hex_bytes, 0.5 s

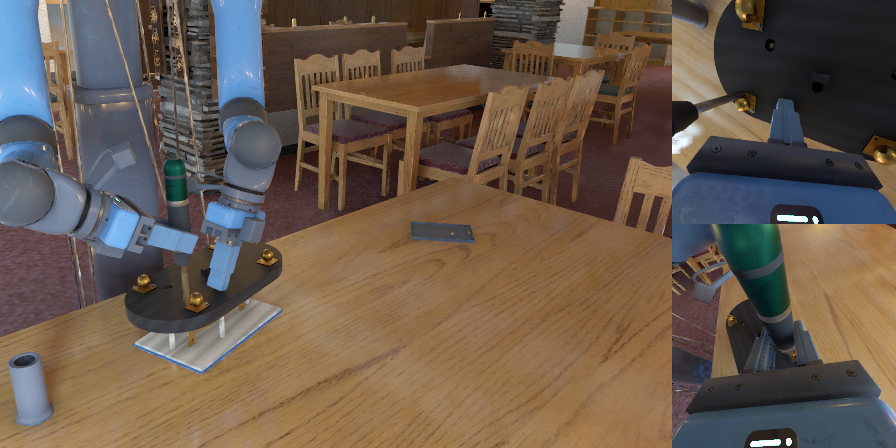R -209 356 792, 69 47 55, 62 1 -78, 30. L -171 458 857, -25 93 -26, 44 35 82, 0. Base. Camera 573, 1 38 92, 100 -3 0

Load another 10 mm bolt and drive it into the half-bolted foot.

800800800800800800FFF800800800800800800FFF800800800
